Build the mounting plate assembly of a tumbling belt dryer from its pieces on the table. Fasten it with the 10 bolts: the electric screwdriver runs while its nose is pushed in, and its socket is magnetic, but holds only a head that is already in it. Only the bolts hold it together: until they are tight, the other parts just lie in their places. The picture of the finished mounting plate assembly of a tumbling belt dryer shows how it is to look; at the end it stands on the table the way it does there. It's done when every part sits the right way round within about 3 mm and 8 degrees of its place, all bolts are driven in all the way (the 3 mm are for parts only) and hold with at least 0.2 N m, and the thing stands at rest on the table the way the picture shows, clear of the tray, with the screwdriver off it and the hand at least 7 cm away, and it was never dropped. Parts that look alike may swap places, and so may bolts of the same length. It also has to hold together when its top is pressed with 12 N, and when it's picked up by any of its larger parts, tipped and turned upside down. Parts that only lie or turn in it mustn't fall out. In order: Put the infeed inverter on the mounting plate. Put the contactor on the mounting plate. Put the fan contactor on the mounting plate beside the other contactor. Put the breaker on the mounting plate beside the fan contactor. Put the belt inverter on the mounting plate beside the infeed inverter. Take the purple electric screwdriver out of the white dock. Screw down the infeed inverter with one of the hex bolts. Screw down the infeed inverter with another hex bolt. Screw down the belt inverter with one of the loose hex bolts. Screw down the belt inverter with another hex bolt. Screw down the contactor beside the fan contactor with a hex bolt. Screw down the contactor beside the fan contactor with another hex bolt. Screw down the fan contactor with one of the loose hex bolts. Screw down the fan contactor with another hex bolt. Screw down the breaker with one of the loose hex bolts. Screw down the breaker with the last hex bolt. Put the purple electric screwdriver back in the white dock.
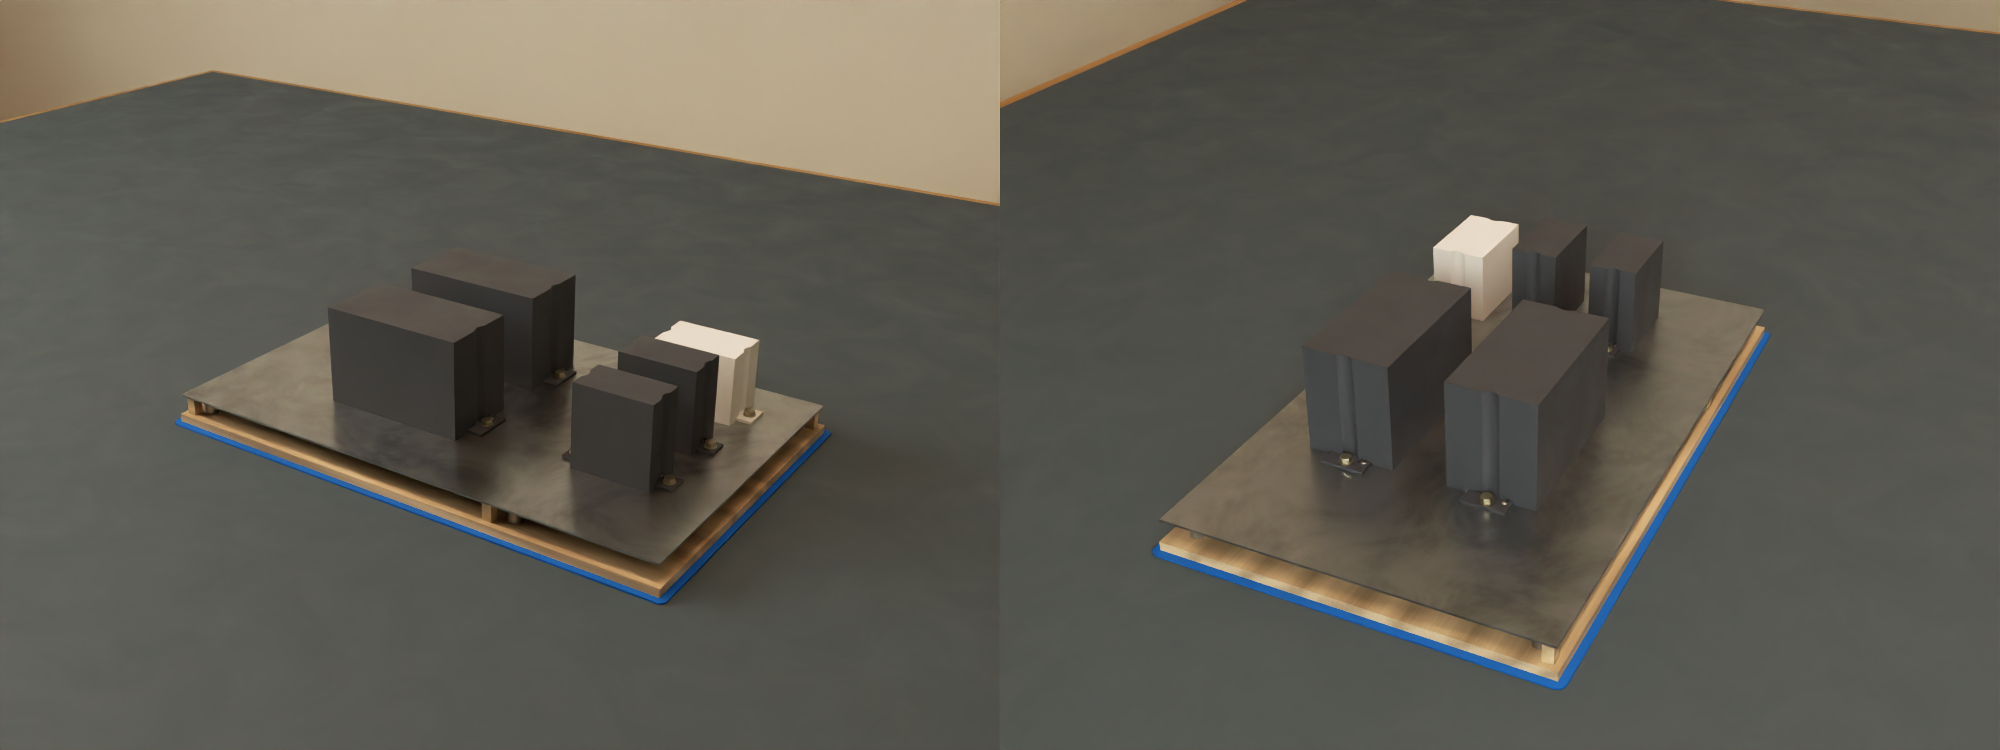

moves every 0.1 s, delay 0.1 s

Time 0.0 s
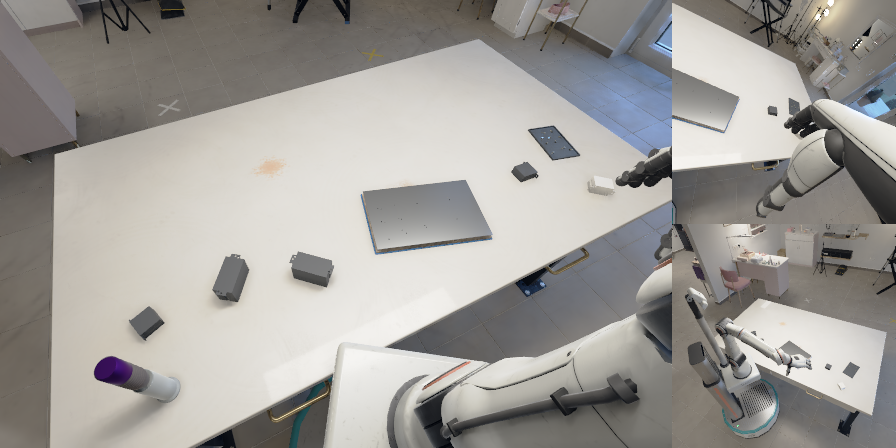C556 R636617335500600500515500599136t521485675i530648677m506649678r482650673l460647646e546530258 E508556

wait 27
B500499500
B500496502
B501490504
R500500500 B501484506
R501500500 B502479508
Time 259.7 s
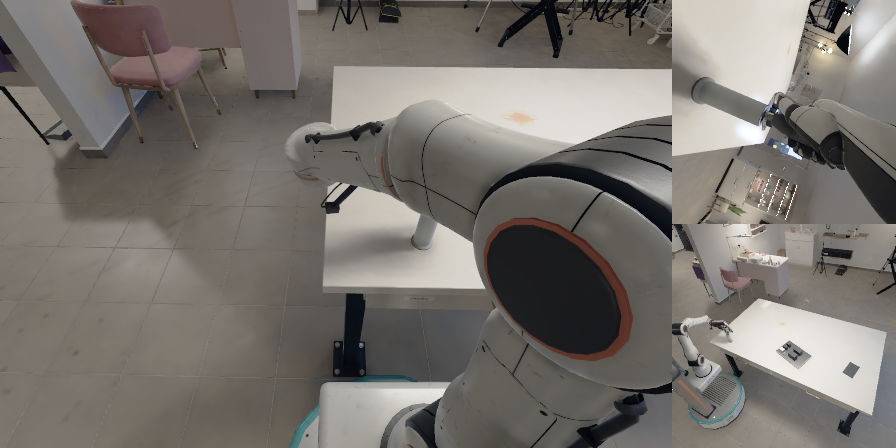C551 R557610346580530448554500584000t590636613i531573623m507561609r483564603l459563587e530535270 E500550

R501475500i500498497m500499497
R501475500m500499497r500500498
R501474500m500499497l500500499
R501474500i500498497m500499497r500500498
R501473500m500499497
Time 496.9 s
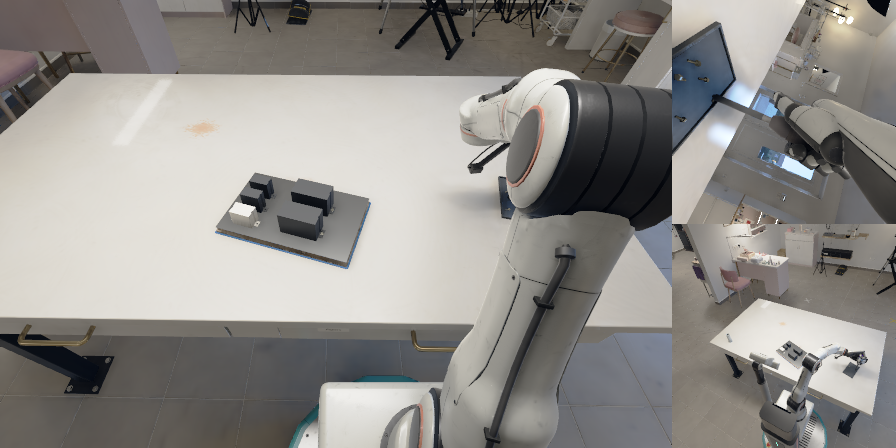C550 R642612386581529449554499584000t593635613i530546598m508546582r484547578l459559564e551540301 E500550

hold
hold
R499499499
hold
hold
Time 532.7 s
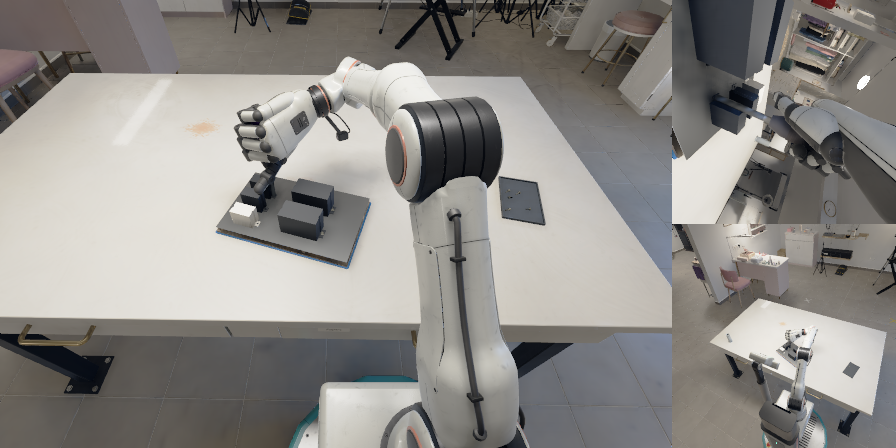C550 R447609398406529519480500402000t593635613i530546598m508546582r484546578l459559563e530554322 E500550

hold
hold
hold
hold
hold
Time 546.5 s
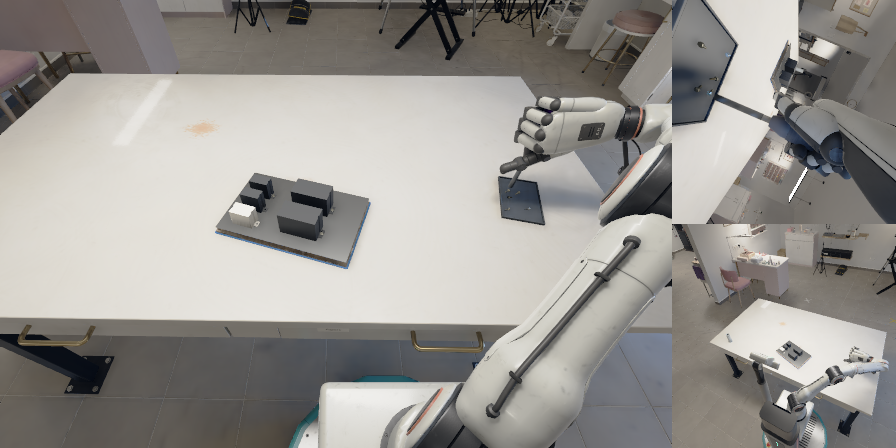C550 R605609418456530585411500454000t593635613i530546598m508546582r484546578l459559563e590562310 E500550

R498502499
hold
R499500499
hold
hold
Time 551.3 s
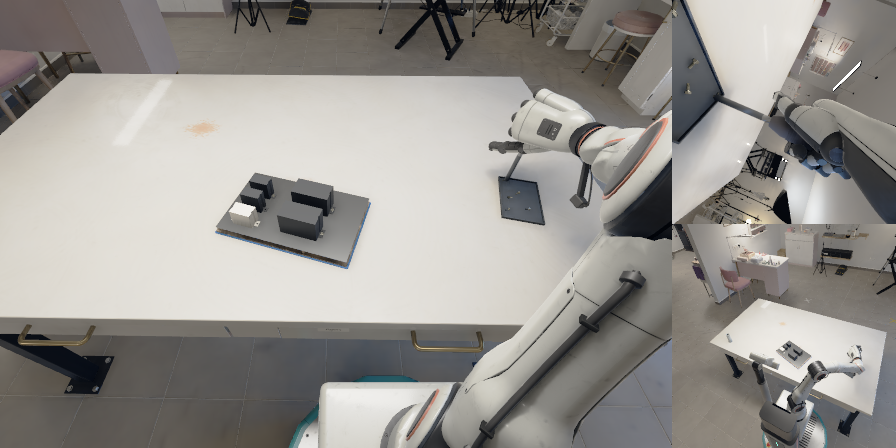C550 R625612427549531582414501551000t593635613i530546598m508546582r483546577l459559563e565538290 E500550

R503499500501514499500
R501499501501511500500
R500499501500507500500
R500498501500505499500
hold
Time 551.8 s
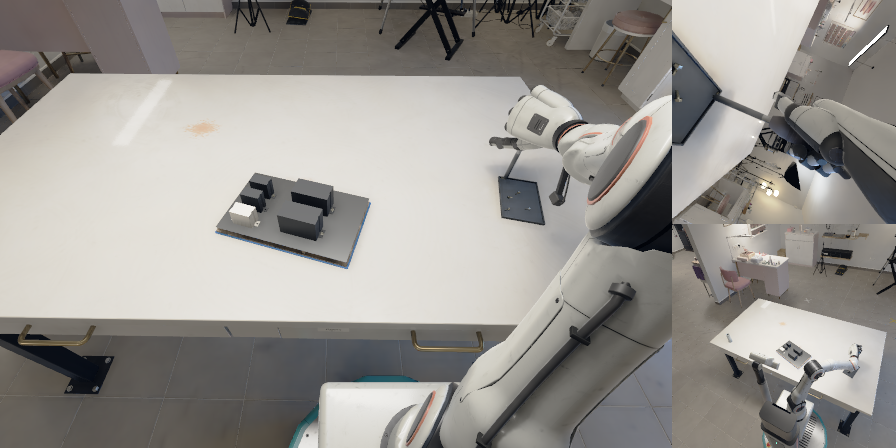C550 R627612427564531570426501567000t593635613i530545598m508545582r483546577l459559563e560536287 E500550

hold
R500498499
R500498498
hold
hold
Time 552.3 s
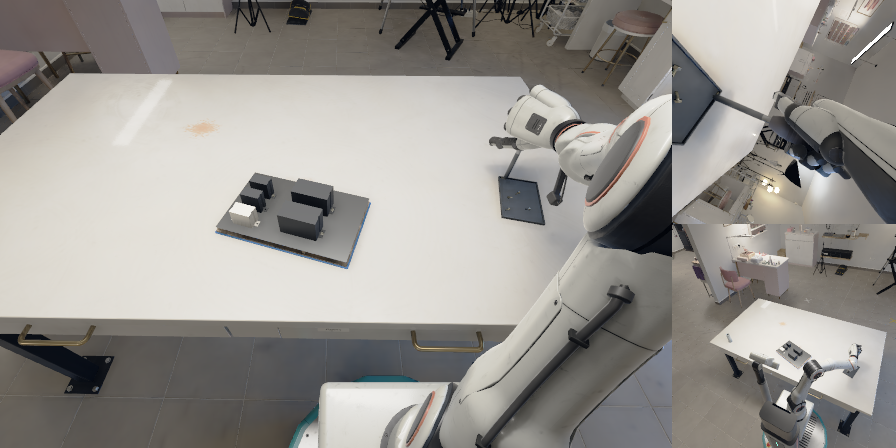C550 R627612426565531569427502568000t593635613i530545598m508545582r483546577l459559563e559536287 E500550

hold
hold
hold
hold
hold
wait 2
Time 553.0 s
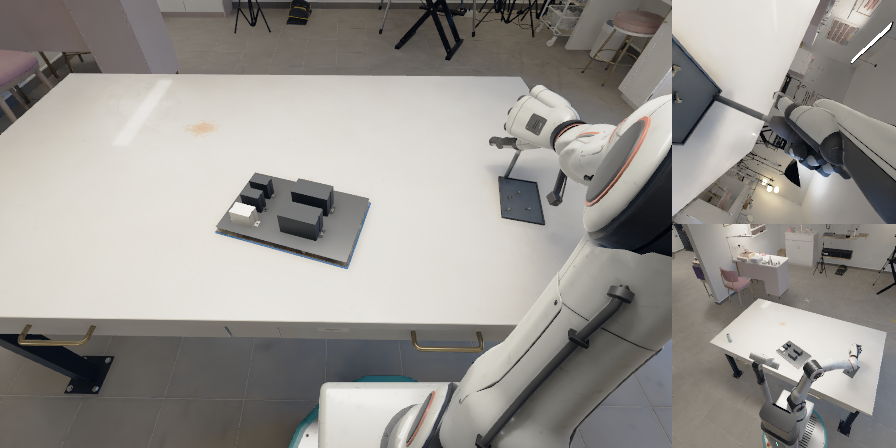C550 R627612426565531569427502568000t593635613i530545598m508545582r483546577l459559563e559536287 E500550

hold
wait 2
R499498499
R499497498
R499496498
R499495498501500501500
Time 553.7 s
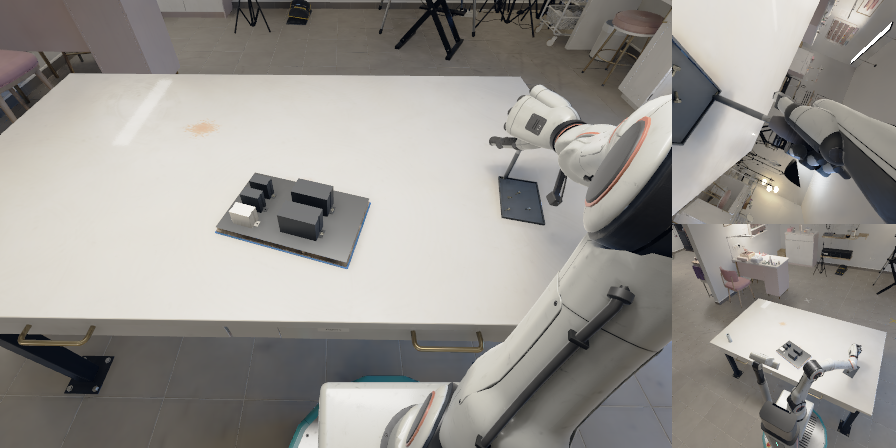C550 R627611426565530569427502568000t593635613i530546598m508545582r483546577l459559563e559535287 E500550

R499493499
R499491499499499499500
R498487500498497495500
R496486502497494490500
R494490504496490483500
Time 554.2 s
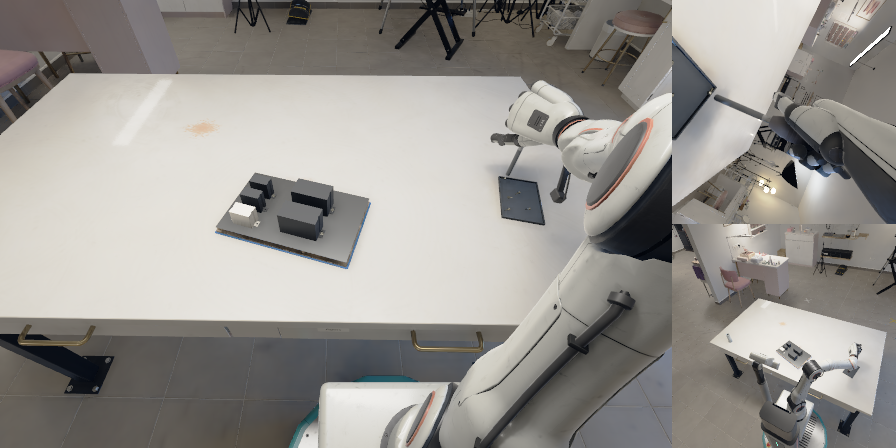C550 R627608426565528571426504567000t593635613i530546598m508545582r483546577l459559563e558535285 E500550

R493496504496488479500
R493499503496487478500
R492498503496486477500
R492498503495486477500
R492499503495486478500
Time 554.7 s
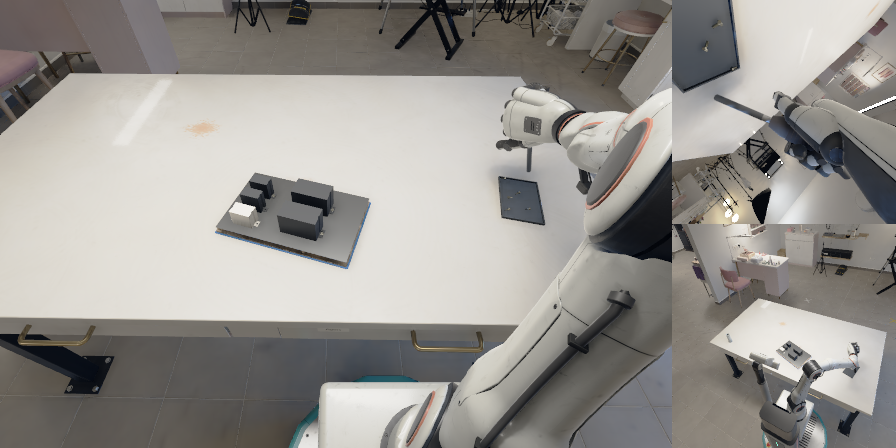C550 R622604429553507584422543546000t593635613i530546598m508546582r483546577l459559563e558535286 E500550

R492499502496486478500
R493501501496486478500
R493501500495485478500
R492502500495485478500
R492503499496485478500
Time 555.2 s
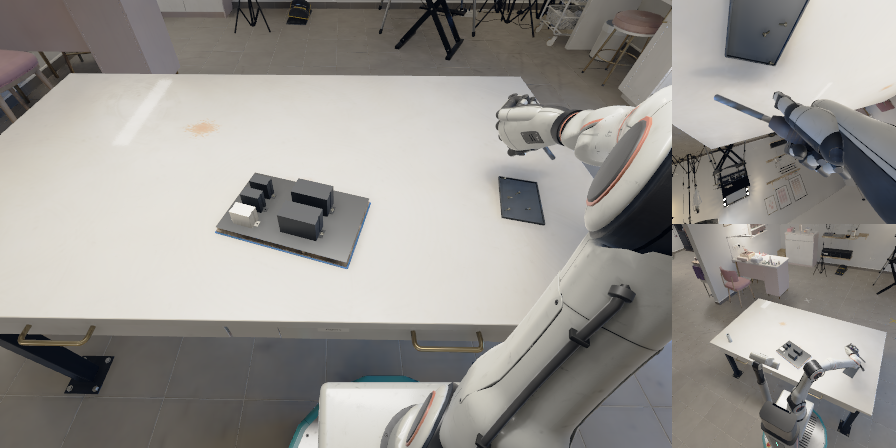C550 R617604431531496595437574524000t593635613i530546598m508546582r483546577l459559563e559536287 E500550

R493504499496485478500
R494505498496485478500
R494506498496485478500
R495507497496485478500
R496507495496485478500
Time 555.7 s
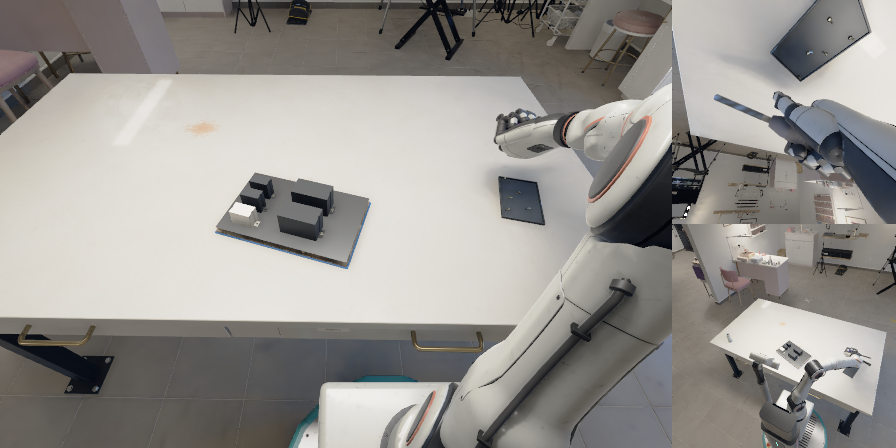C550 R612607431500494600470595505000t593635613i530546598m508546582r483546577l459559563e561536288 E500550

R496508494496485479500
R497509494496484479500
R498510493495484478500
R500510492495484478500
R501510491496483478500
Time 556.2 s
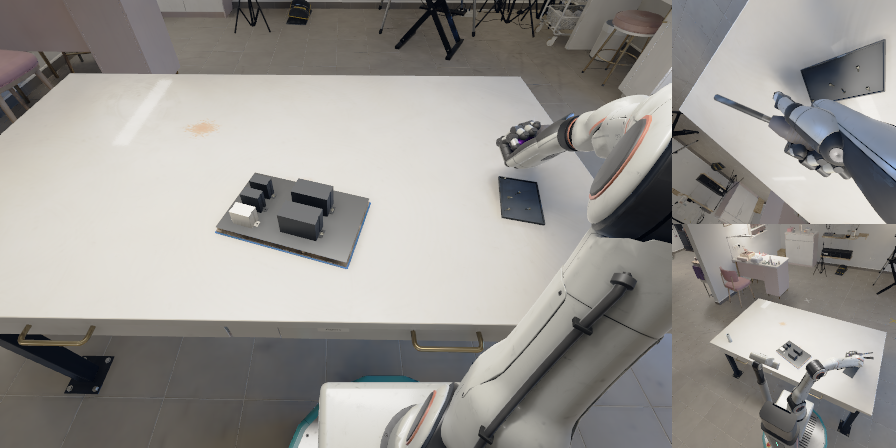C550 R609614428470507595511599497000t593635613i530546598m508546582r483546577l459559563e562537290 E500550

R502512490496483479500
R503512489495483479500
R504511489495483479500
R506511488495483479500
R507512487495483479500
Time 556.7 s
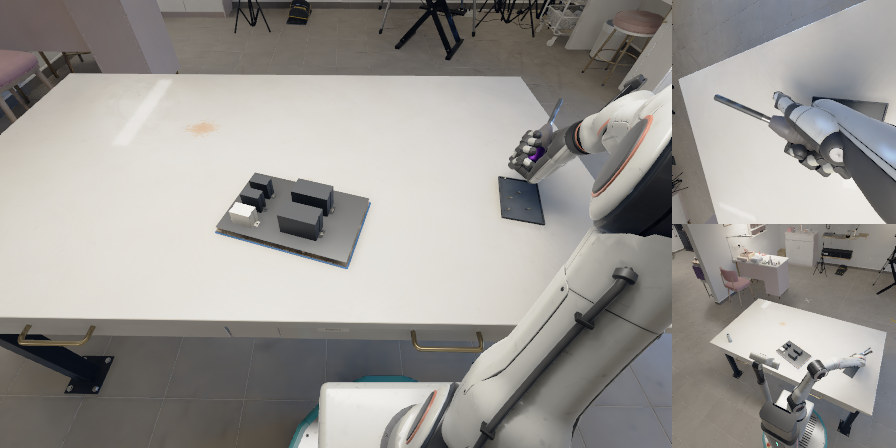C550 R609622422447529580550587501000t593635613i530546598m508546582r483546577l459559563e564538291 E500550

R508513487495483479500
R510513486494482479500
R512512485494482480500
R513511484494482480500
R514511484493481480500
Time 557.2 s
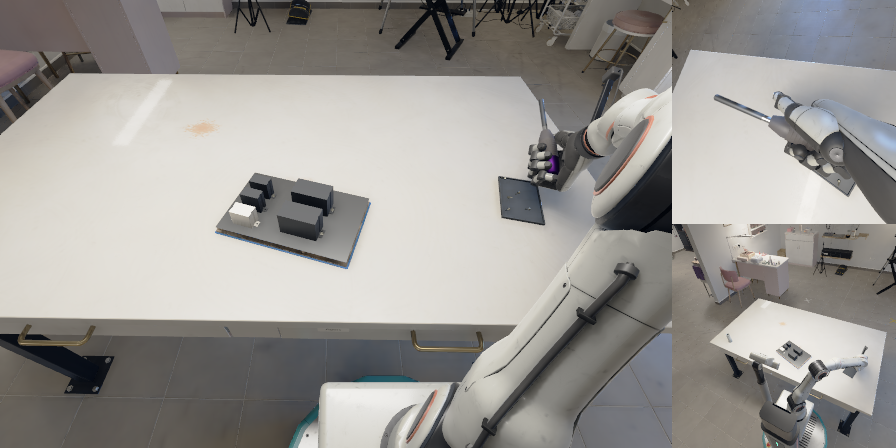C550 R614631413440558556576563516000t593635613i530546598m508546582r483546577l459559563e566539292 E500550

R516511483493481481500
R517511483493481481500
R519510482492481481500
R520509482492481481500
R521508482492481482500
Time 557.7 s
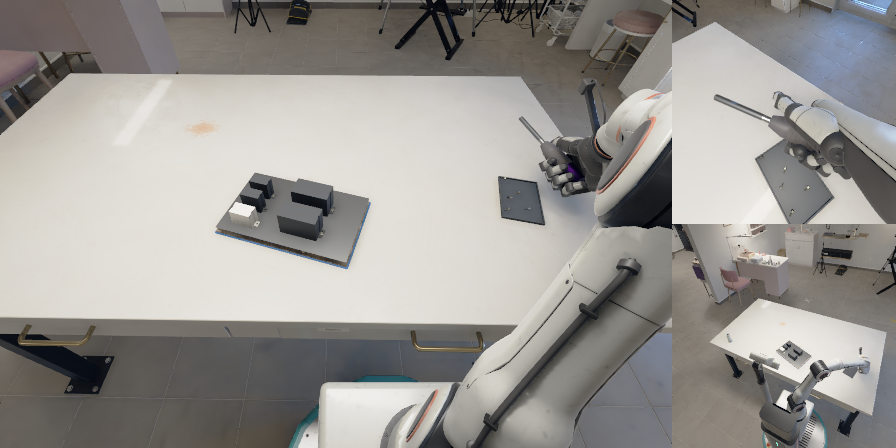C550 R623639403450583526583538540000t593635613i530546598m508546582r483546577l459559563e567540294 E500550

R522507482491480482500
R523506483491481483500
R523505483491481484500
R523504483492482485500
R521502485492485487500
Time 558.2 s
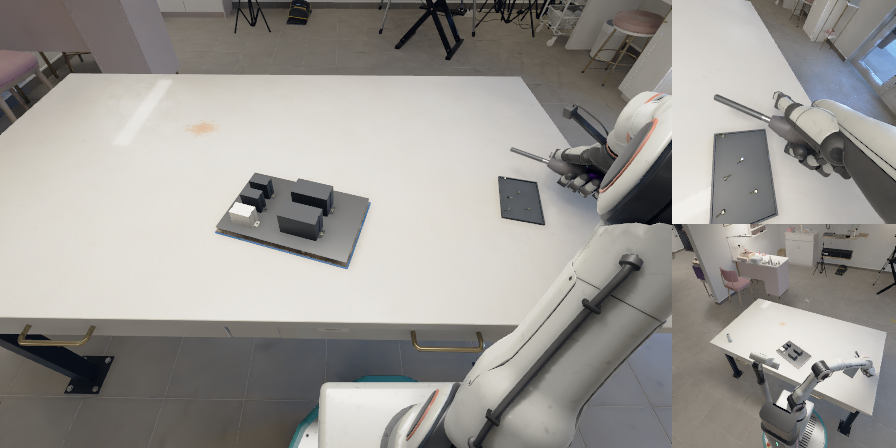C550 R639645391477597494571521567000t593635613i530546598m508546582r483546577l459559563e570542295 E500550

R518501487493487489500
R513500490495490491500
R509500493496493494500
R503501497498496497500
R499502499
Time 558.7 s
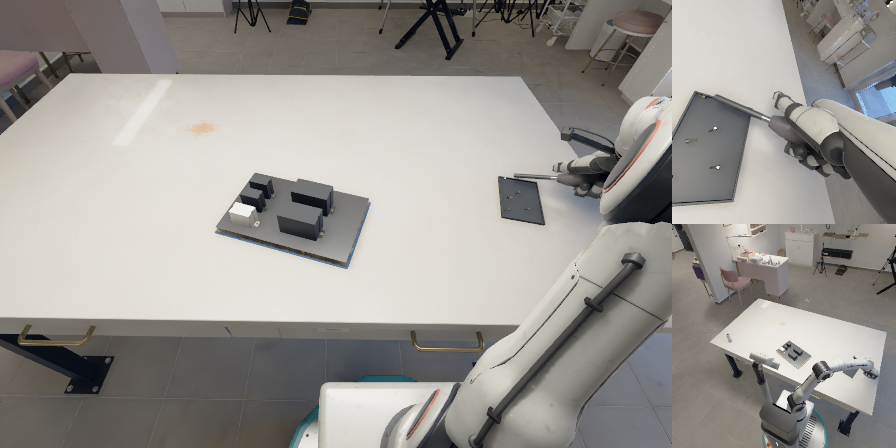C550 R647647385495598481560518578000t593635613i530546598m508546582r483546577l459559563e571542296 E500550

R498501500501500499500
hold
hold
hold
hold
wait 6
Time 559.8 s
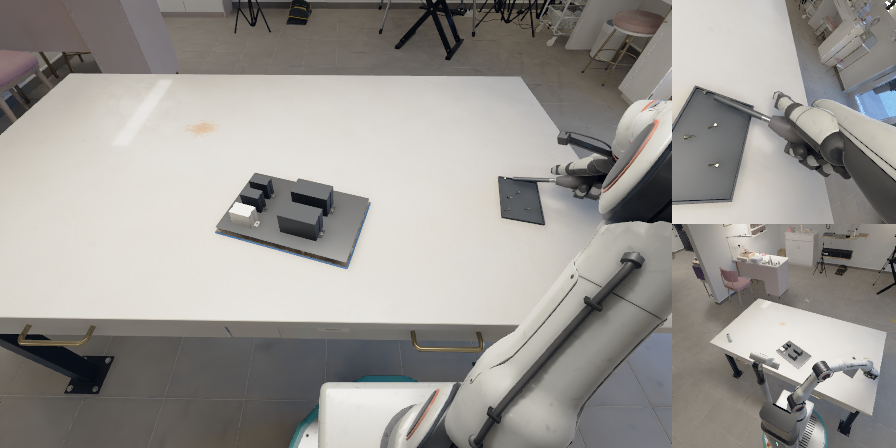C550 R647648385497598480559518578000t593635613i530546598m508546582r483546577l459559563e571542296 E500550

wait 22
R499498499501500501500
R498500499502500502500
R497502500
R497503501
R497502503
R498502503
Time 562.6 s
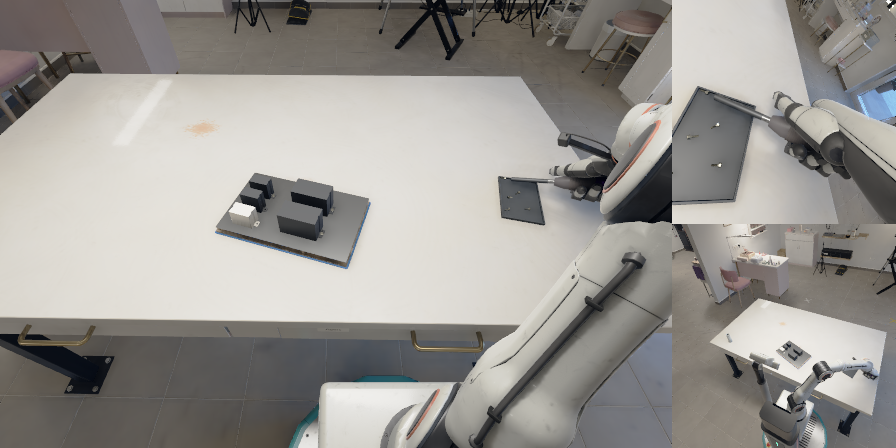C550 R646650386495598482559518579000t593635613i530546598m508546582r483546577l459559563e571543296 E500550

R498502503
R497501502
R496501501
R497501500
R498500500
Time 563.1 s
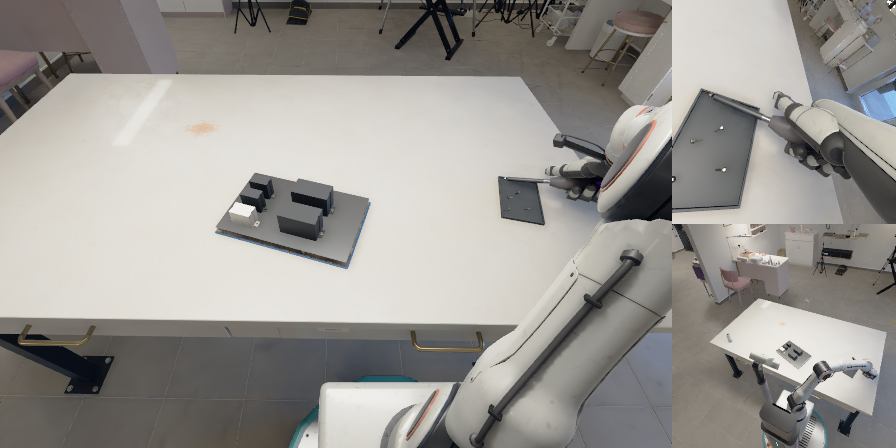C550 R645651387494598482559518579000t593635613i530545598m508545582r483546577l459559563e571543297 E500550

hold
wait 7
R499499499
R498500500
R497500500
R497500500
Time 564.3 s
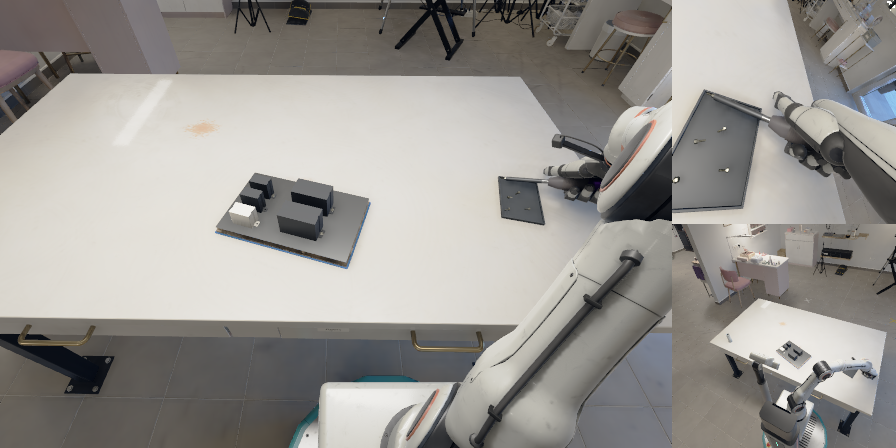C550 R644651388494598483559517579000t593635613i530545598m508545582r483546577l459559563e571543297 E500550

R497500500
R497500497
R498500494
R499500495
R498500498
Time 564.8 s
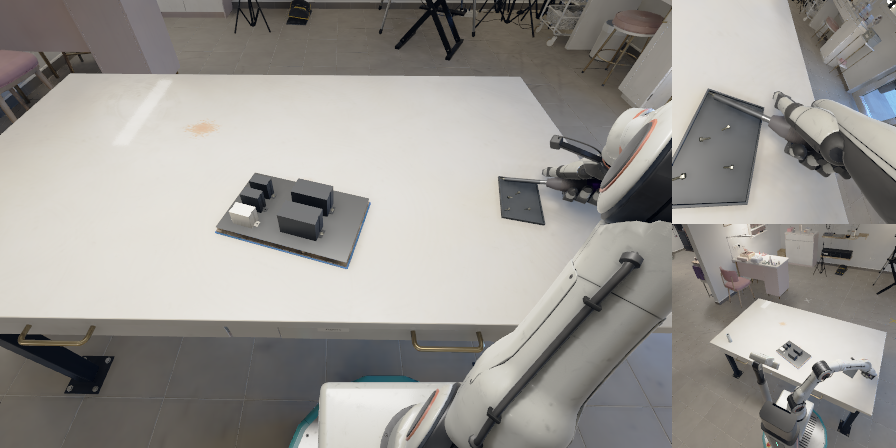C550 R643652387493598483559517579000t593635613i530545598m508545582r483546577l459559563e570542296 E500550

hold
R498500500
hold
R499501501
R499501502
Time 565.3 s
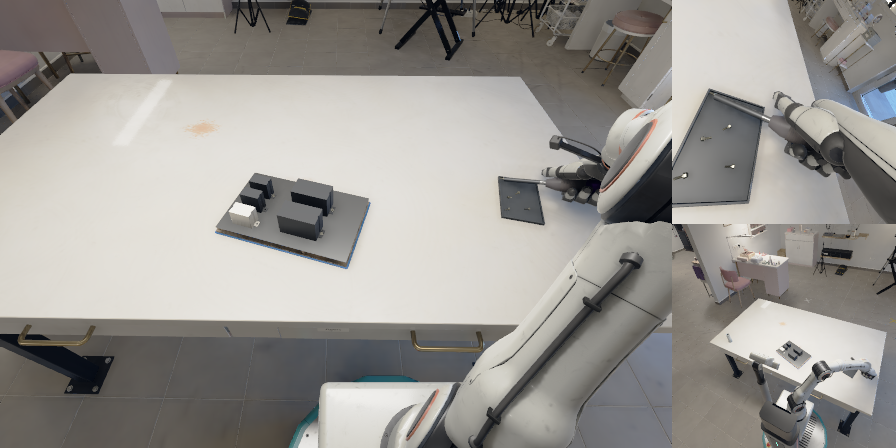C550 R643652387493598483559517579000t593635613i530545598m508545582r483546577l459559563e570542296 E500550

R498501503
R498501503
R498501503
hold
R498501501
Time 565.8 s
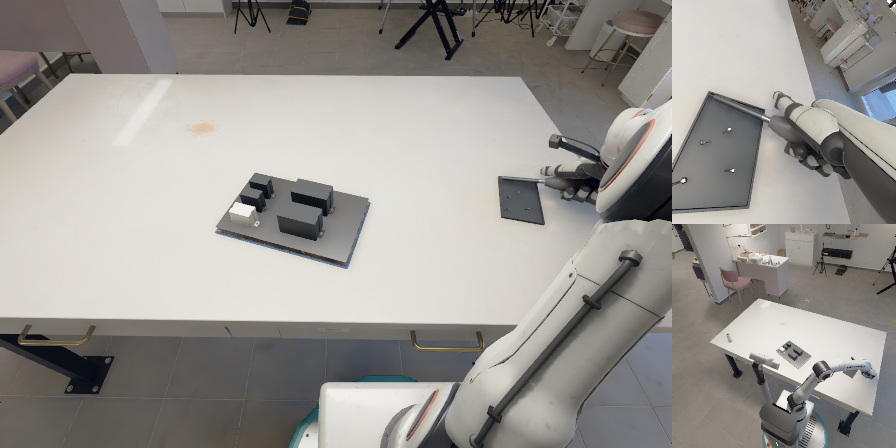C550 R643652388493598484558517579000t593635613i530545597m507545582r483546577l459559563e570543297 E500550

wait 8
R499499500
R499496499
R500492498
R502488496
R506487493
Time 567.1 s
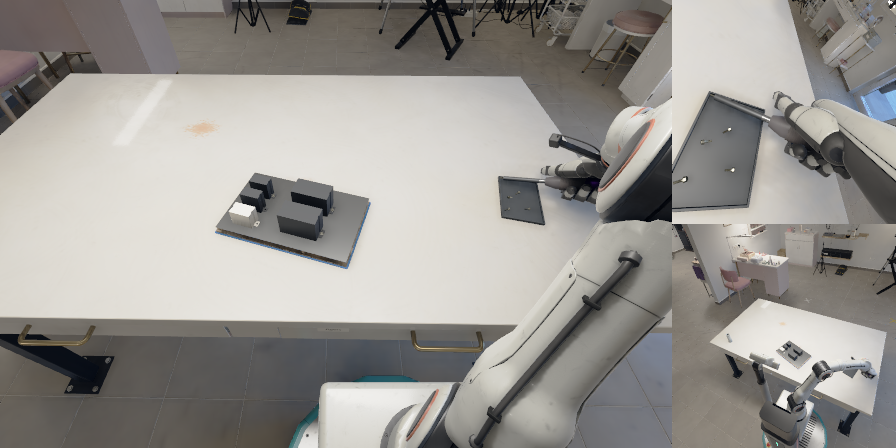C550 R643651388494598483559518579000t593635613i530546598m508545582r483546577l459559563e570542296 E500550

R510491490
R510495491
R507496493
R503497496
hold
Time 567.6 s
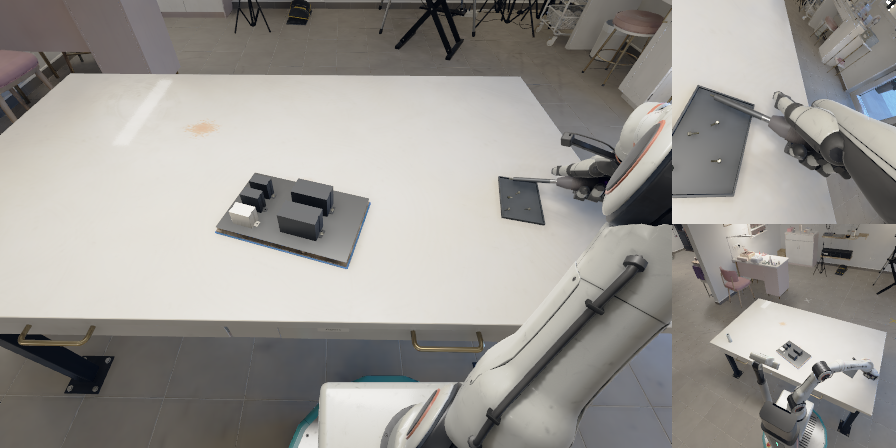C550 R647648384495598482559518579000t593635613i530546598m508545582r483546577l459559563e570542294 E500550

hold
R499498499
hold
hold
hold
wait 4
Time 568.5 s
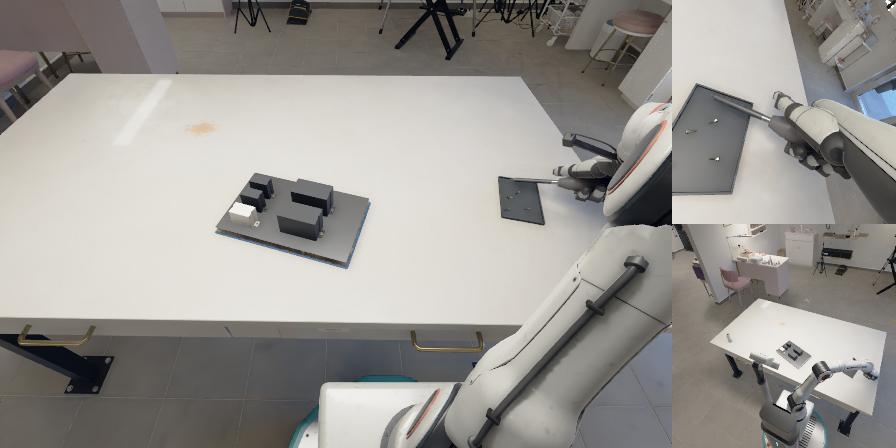C550 R647648383495598482559518579000t593635613i530546598m508545582r483546577l459559563e570542294 E500550

hold
hold
hold
hold
hold
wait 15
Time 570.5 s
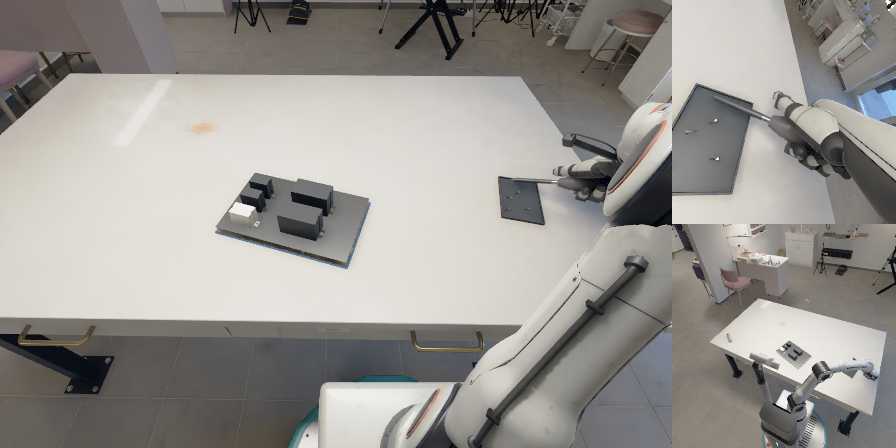C550 R647648383495598482559518579000t593635613i530546598m508545582r483546577l459559563e570542294 E500550

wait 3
R500495499
R499491499
R494485500500499499500
R486480501500498497500
R473475502499497494500
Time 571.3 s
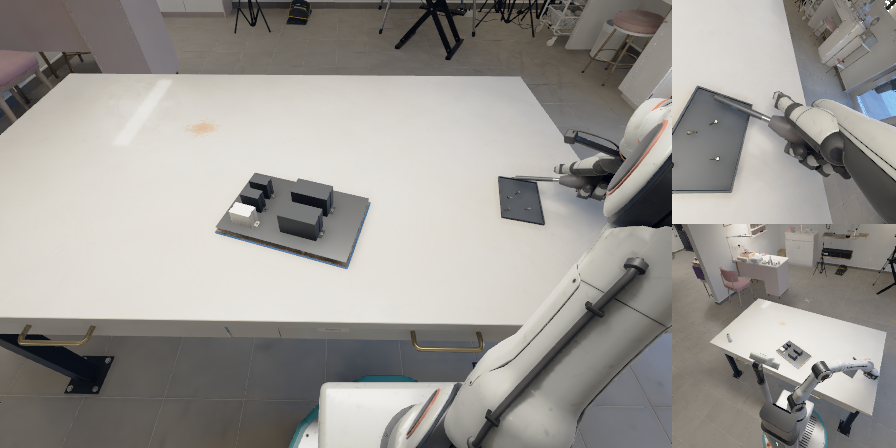C550 R647645383496598482559517579000t593635613i530546598m508545582r483546577l459559563e569541293 E500550

R460471503498495492500
R453471503498494490500
R451471503498494490500
R450472503498494490500
R450473504497494491500
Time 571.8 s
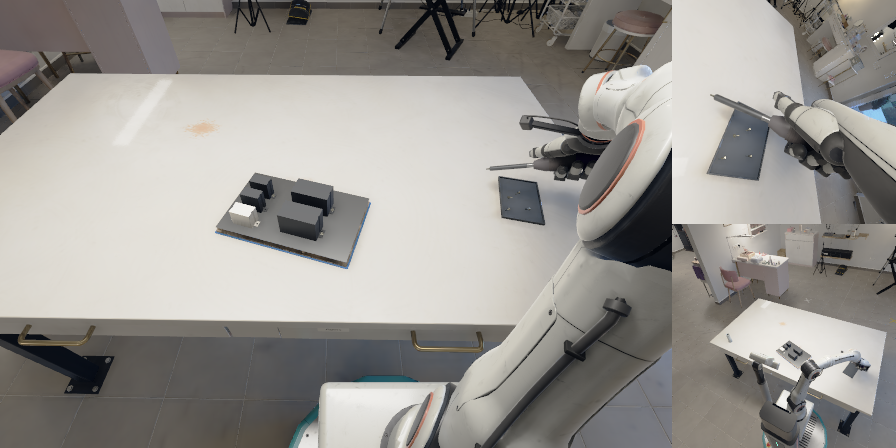C550 R627631385513597480554510584000t593635613i530546598m508545582r483546577l459559563e554534283 E500550

R448474504497494491500
R447475504497494491500
R448477504497494491500
R449478505497494491500
R448479505497495491500
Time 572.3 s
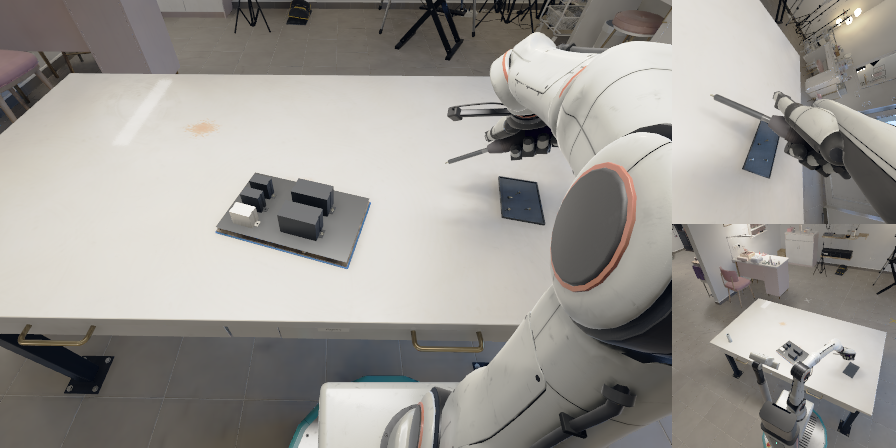C550 R601618387534592479546504589000t593635613i530546598m508545582r483546577l459559563e544531272 E500550

R447479504497495491500
R446480504497494491500
R448482504497494492500
R447483504497495492500
R446484505497495491500
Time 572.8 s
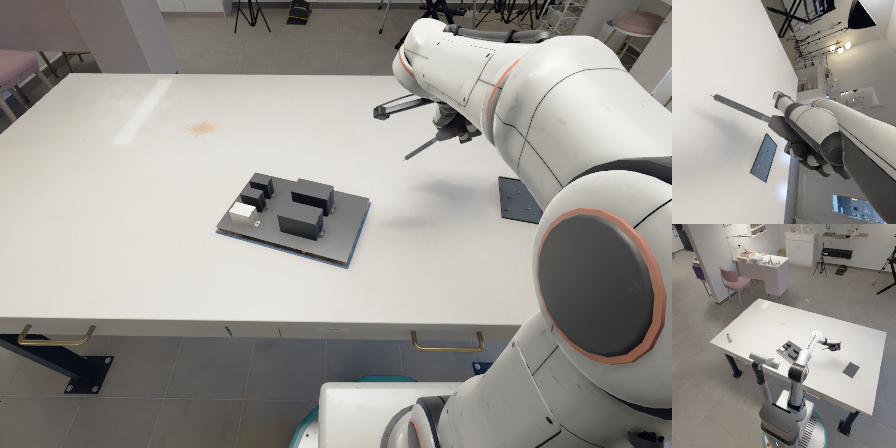C550 R574607390553582480536499593000t593635613i530546598m508545582r483546577l459559563e541530269 E500550

R447485505497495491500
R445486504497495491500
R447487504497495492500
R446489504497495492500
R446490504497495492500
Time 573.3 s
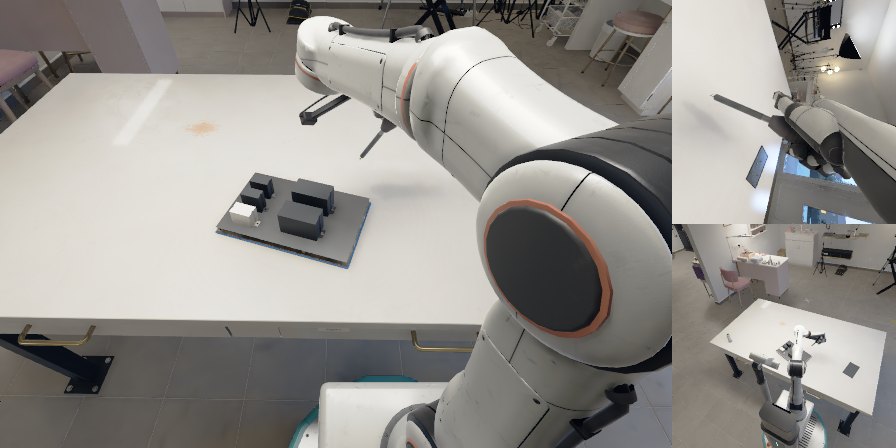C550 R546598393569570484526497597000t593635613i530546598m508545582r483546577l459559563e536531276 E500550

R445492504497495491500
R445492504497495491500
R444493503497495491500
R445493503498495491500
R446495503498495492500
